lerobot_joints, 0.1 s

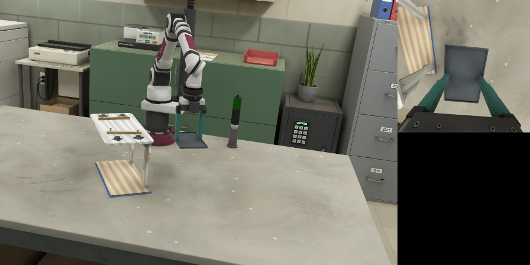R joints -29 32 87 -20 71 -17, 387 217 174, 0 -1 -100, -46 89 -1, 71. Camera 1778 473 669, -94 -15 -32, -19 98 9
{"j1.pos": -29.5, "j2.pos": 32.0, "j3.pos": 87.4, "j4.pos": -19.7, "j5.pos": 71.2, "j6.pos": -17.2, "grip.pos": 88}

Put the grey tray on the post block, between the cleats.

{"j1.pos": -26.9, "j2.pos": 27.7, "j3.pos": 88.8, "j4.pos": -20.8, "j5.pos": 74.6, "j6.pos": -20.2, "grip.pos": 100}
